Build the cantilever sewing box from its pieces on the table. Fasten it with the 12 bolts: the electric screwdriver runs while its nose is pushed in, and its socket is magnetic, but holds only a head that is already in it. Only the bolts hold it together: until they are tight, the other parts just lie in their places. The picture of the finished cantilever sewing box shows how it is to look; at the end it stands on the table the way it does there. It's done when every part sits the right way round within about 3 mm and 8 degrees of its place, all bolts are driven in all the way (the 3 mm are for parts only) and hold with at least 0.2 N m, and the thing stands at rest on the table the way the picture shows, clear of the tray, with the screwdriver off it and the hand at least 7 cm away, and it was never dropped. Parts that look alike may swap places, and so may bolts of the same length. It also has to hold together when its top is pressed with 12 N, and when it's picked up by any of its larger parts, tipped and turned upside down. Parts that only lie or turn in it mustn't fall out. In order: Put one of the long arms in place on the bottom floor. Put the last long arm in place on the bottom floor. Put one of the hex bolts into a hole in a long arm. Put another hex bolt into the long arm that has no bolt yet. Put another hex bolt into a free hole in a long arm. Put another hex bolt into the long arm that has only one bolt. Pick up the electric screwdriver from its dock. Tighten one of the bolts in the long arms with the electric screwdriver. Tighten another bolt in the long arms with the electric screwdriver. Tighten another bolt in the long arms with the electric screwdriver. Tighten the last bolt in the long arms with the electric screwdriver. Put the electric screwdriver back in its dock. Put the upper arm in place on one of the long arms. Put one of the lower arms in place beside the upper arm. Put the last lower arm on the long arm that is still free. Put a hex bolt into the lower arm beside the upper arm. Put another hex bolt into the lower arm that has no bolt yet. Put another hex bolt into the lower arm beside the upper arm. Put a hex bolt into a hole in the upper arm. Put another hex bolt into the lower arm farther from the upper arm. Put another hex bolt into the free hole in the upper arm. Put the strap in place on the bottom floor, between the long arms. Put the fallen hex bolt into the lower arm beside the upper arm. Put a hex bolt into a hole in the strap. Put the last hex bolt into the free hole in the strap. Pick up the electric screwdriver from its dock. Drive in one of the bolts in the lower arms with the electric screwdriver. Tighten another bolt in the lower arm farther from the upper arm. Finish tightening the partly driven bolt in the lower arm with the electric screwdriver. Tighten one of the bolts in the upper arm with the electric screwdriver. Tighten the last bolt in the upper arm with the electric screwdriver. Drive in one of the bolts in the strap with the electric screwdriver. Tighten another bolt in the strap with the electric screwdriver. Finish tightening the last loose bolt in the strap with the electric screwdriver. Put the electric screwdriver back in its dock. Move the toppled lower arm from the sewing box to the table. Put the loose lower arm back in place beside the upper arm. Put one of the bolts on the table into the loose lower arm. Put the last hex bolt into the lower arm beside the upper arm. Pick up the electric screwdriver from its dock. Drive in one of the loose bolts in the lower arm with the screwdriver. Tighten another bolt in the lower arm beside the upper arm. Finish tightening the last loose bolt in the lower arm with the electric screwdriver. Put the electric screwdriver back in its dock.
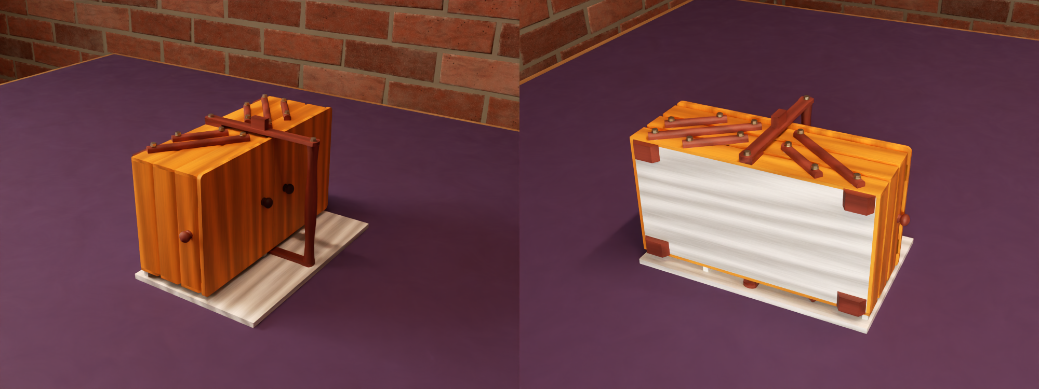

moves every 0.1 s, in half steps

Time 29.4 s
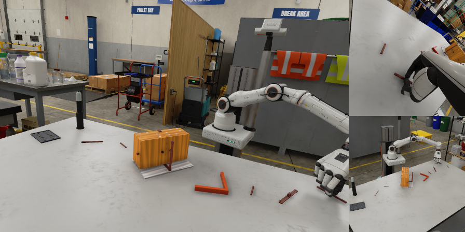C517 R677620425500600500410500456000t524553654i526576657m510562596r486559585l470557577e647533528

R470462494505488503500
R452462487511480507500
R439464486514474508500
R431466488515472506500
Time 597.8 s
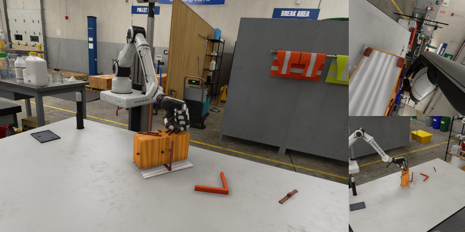C517 R512581470503543410600500503000t525553654i526581657m508562605r486557594l470555584e437473583

R500490500516500500500
R499486496529500501500
R498484493533500500500
R497482489534506494500
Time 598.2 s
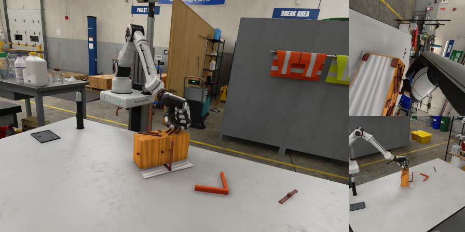C517 R512580469502561421600500503000t525553654i526581657m508562605r486557594l470555584e435471584

R498472477532510490500
R510458470524504488500
R523456475517492490500
R528468489518482494500
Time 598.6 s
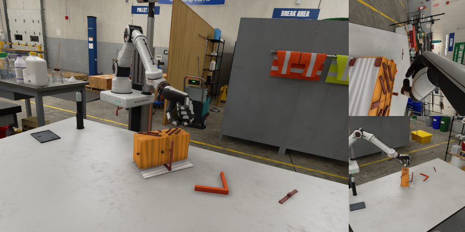C517 R516573464508573432600492503000t525553654i526581657m508562605r486557594l470555584e433473582

R517490505526476505500
R485518511530480520500
R459532508539494526500
R467522508555516510500
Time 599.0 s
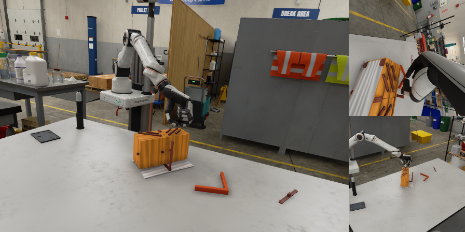C517 R513577466503588452599502511000t525553654i526581657m508562605r486557594l470555584e433479576

R486504505556522500500
R496496501539512500500
R498498501518504501500
R499498504
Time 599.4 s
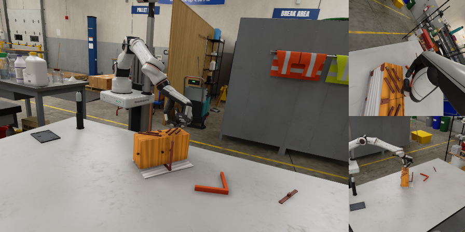C517 R511577467500597475600500502000t525553654i526581657m508562605r486557594l470555584e434490568

hold
hold
hold
hold
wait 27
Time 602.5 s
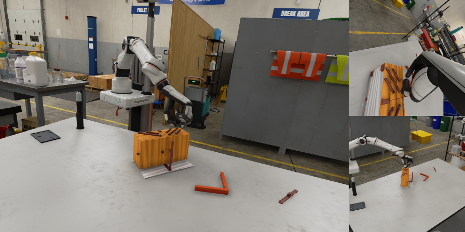C517 R511577467500597475600500502000t525553654i526581657m508562605r486557594l470555584e434489569

R487492503502500499500
R471484501504502499500
R453482498506504500500
R443486498508504500500
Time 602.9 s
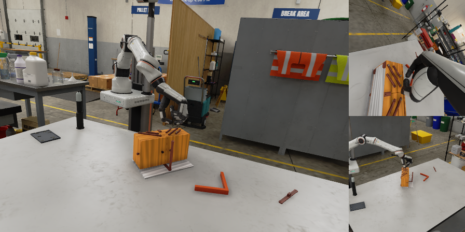C517 R504575467501598478600500501000t525553654i526581657m508562605r486557594l470555584e431487569

R428496498510506501500
R416500497512506501500
R405500500514506502500
R400506505515508500500
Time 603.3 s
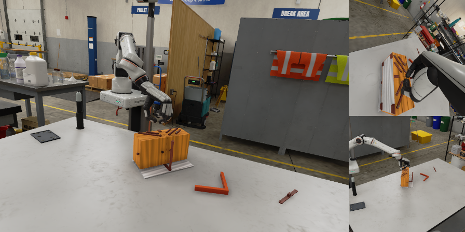C517 R488575467499599485600500497000t525553654i526581657m508562605r486557594l470555584e424485567

R399508507515508500500
R396508510516506500500
R396510512518506501500
R397516515516506500500
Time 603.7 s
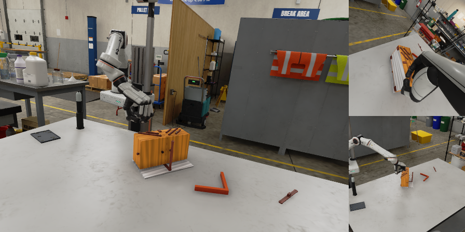C517 R463578469500600498600500491000t525553654i526581657m508562605r486557594l470555584e414483566

R400518518516506500500
R402520520516504500500
R402520518515504500500
R403520516515506500500
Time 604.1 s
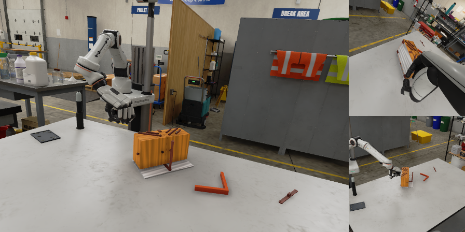C517 R441582473502600509599499487000t525553654i526581657m508562605r486557594l470555584e404484564

R401522516515506500500
R403524514515504498500
R403526516513504497500
R399528522511506499500
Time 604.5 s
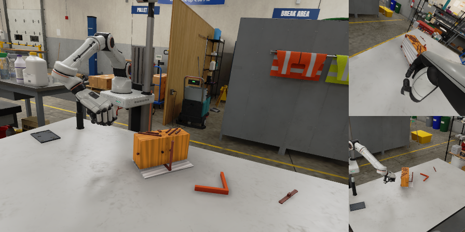C517 R420588477505598519598499483000t525553654i526581657m508562605r486557594l470555584e394489562

R402528520511506499500
R400526518509506498500
R405528517508506500500
R404528519506506500500
